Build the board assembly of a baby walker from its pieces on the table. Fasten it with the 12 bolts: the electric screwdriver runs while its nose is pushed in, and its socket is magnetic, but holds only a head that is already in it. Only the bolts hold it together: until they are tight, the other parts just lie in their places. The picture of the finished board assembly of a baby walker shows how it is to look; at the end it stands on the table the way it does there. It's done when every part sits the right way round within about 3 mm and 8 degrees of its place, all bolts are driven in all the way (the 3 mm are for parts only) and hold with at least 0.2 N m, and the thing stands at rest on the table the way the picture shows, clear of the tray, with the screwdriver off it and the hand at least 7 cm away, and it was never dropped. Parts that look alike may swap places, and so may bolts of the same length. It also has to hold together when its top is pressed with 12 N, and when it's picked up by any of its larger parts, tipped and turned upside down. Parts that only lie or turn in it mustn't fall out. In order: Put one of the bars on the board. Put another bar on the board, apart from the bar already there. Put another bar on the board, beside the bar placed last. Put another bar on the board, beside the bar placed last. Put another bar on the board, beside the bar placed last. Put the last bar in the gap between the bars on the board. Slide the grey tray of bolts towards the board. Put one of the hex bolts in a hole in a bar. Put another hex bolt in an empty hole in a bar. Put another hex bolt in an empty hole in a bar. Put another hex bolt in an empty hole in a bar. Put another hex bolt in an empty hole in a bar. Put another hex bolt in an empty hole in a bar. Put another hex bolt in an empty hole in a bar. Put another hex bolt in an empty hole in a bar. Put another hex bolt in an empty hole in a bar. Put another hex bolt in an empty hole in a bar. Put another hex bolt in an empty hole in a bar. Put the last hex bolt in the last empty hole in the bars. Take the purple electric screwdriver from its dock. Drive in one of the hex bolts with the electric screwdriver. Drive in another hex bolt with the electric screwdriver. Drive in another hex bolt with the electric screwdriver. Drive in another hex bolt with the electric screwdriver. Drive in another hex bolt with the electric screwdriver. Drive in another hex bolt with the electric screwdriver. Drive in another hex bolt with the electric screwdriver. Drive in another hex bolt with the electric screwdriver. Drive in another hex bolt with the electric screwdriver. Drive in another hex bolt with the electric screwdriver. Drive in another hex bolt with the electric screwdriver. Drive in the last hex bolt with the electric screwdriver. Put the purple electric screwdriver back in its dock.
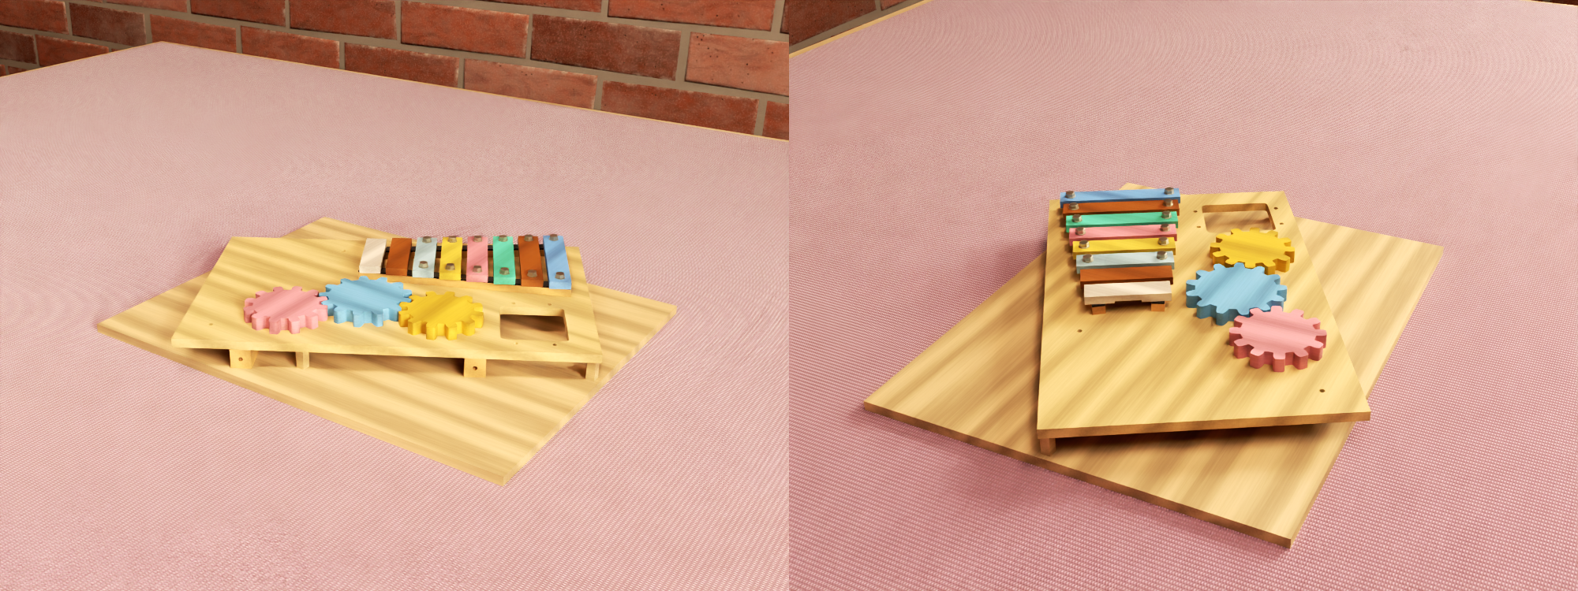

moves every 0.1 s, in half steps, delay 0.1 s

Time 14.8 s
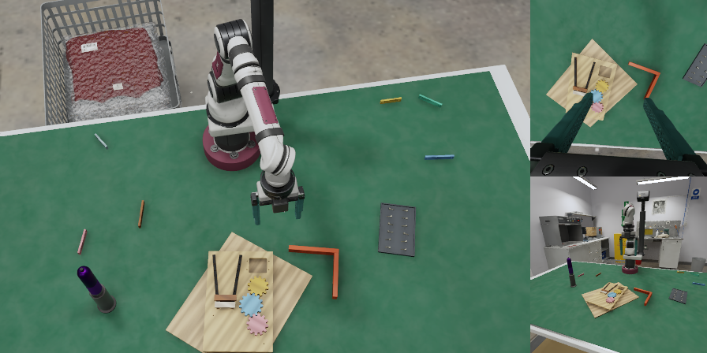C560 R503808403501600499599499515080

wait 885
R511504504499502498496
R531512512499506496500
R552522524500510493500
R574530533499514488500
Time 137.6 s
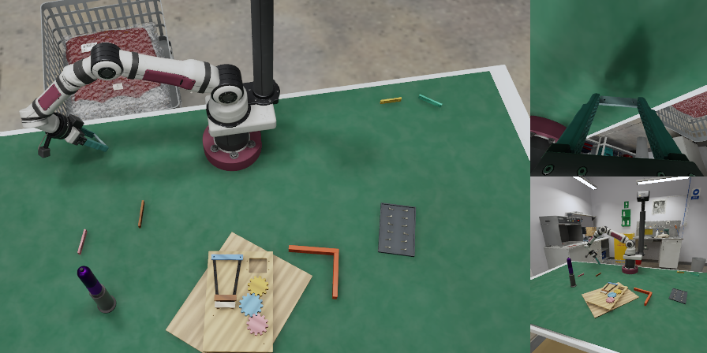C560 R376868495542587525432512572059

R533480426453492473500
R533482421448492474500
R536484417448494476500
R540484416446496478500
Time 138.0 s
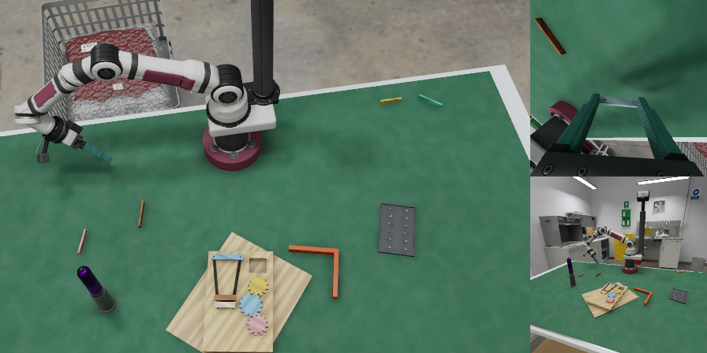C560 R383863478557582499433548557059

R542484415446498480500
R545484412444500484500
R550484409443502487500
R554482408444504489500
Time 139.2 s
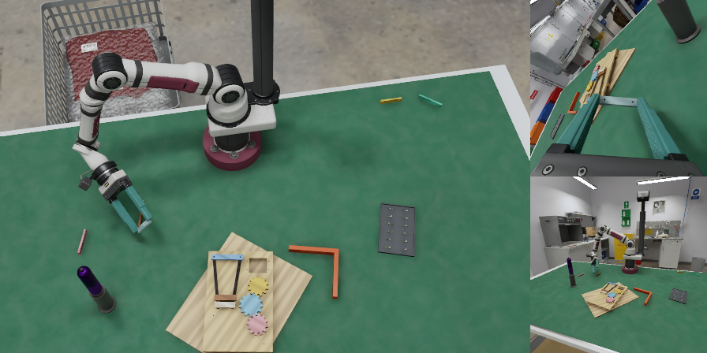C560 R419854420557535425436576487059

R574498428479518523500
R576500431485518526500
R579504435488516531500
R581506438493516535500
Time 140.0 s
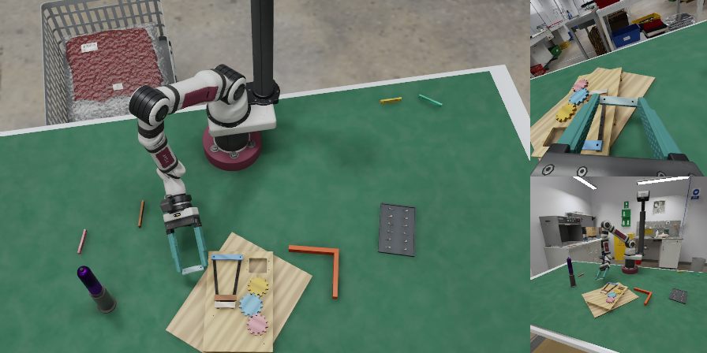C560 R453856391519541411406535495059

R578518460507508547500
R566522469508506538500
R549526479507504530500
R526528491
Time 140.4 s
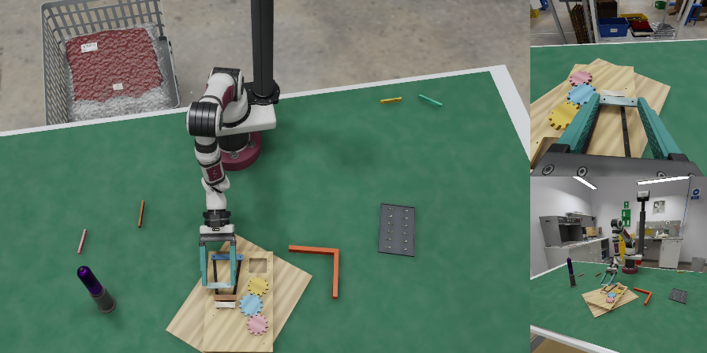C560 R468860382501549413400504501059

R509524498502500503500
R503512500
hold
hold
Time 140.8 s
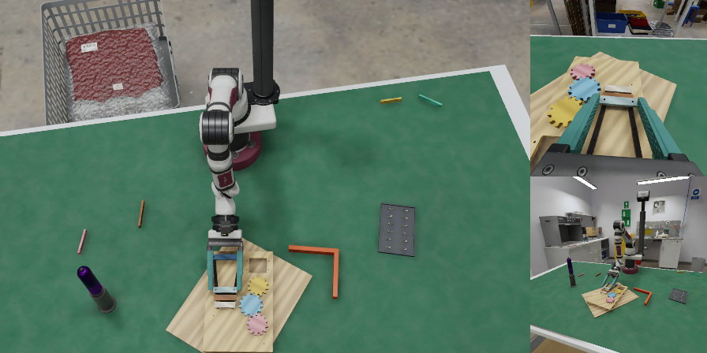C560 R470864382499550413400501502059

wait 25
R500506500501500502500
R501512502504500502500
R501512502
hold
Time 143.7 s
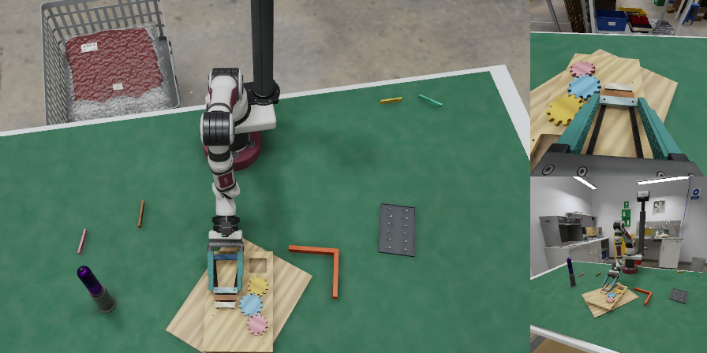C560 R470865382498551414400500502059

hold
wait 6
R500504500
R500506500
R500504500
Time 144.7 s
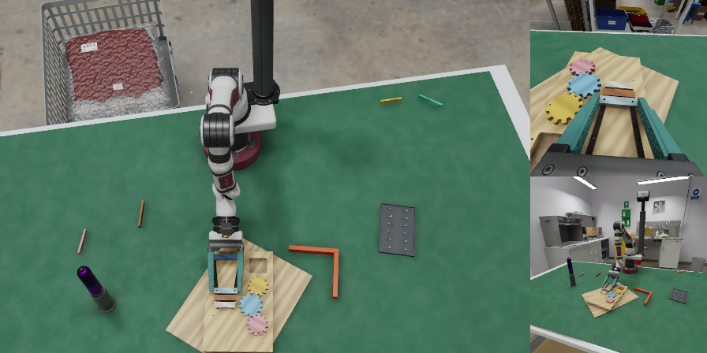C560 R470867382498552414400500502059

R500502500500500500514
R500502500500500500506
hold
hold
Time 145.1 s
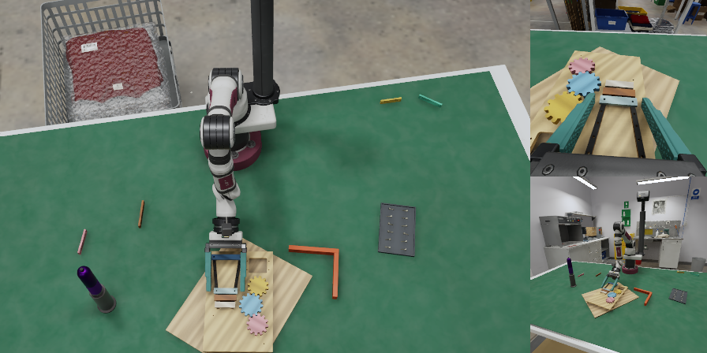C560 R470867382498551414400500502069

hold
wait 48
R503490500
R504476499500498500509
R524470505500488500500
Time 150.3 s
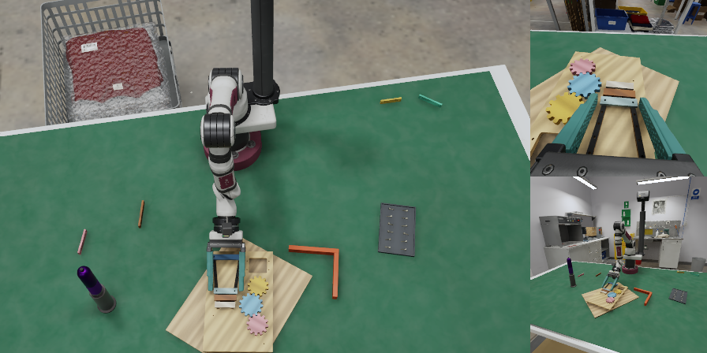C560 R471865382499552414400500502065

R552472514500474500500
R580476521500460500500
R602482527500450500500
R611488535500446500500
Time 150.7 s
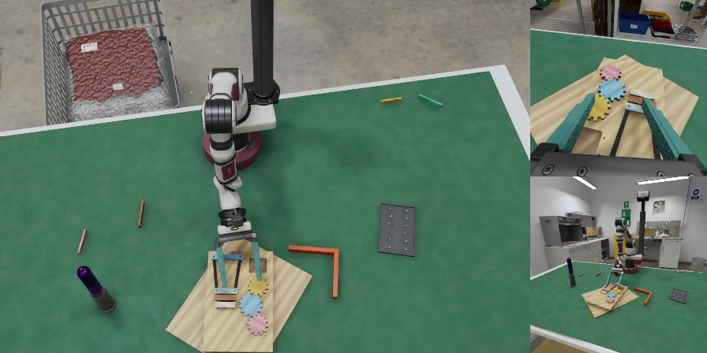C560 R484860385517552416402499480074

R611490543502444499500
R609490547502444499500
R607492551500444500500
R604494557500444500500
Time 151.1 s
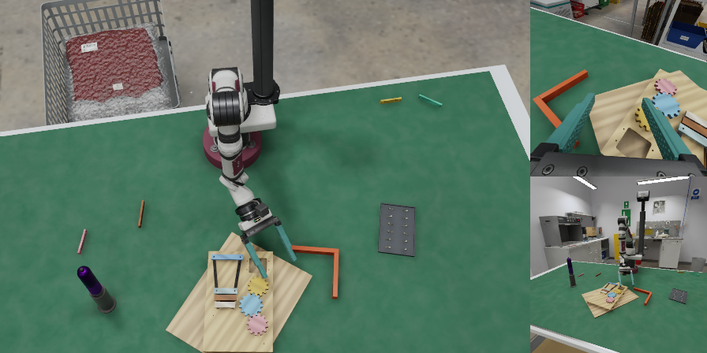C560 R508857394548553430418499443074

R601496562500444497500
R597498568500446497500
R594498570502446499500
R591498572502446499500
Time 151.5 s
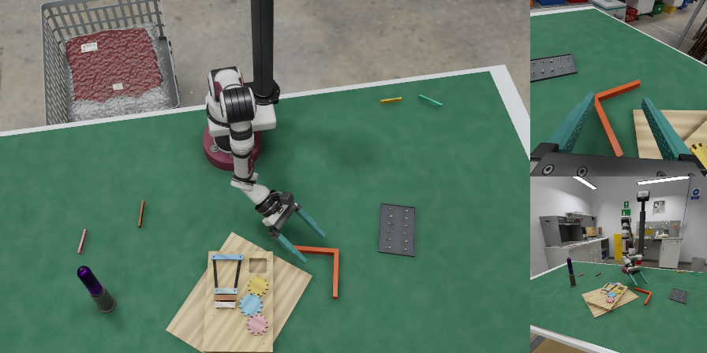C560 R529857408571553453445498416074

R586500576502446499500
R583500578502448499500
R580500582502448499500
R577502585502448499500
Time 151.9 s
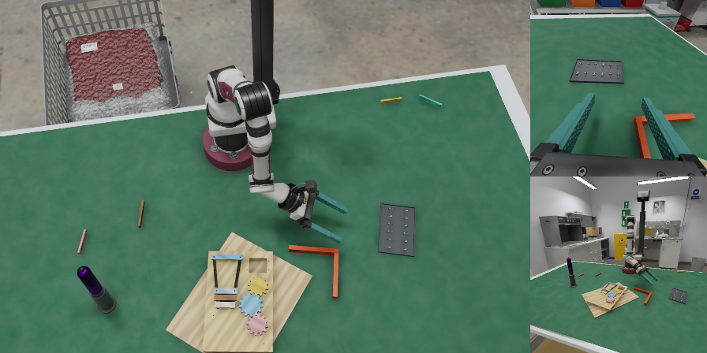C560 R548857424583554483481499402074

R572502588502448499500
R568502592500448500500
R564502594500450500500
R560502595502450499500
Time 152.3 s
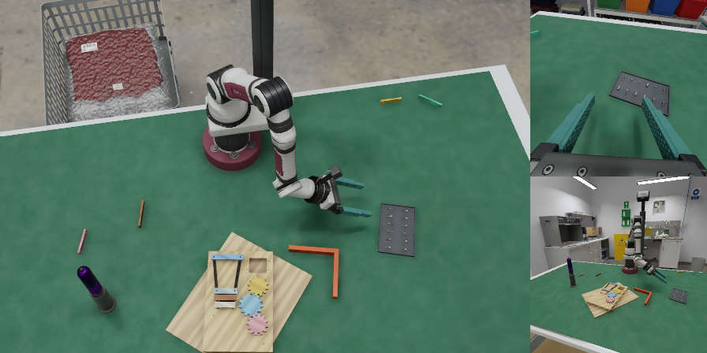C560 R564857443583554515518499402074

R558504596502448499500
R552504598502450499500
R548504599502450499500
R545506601502450499500
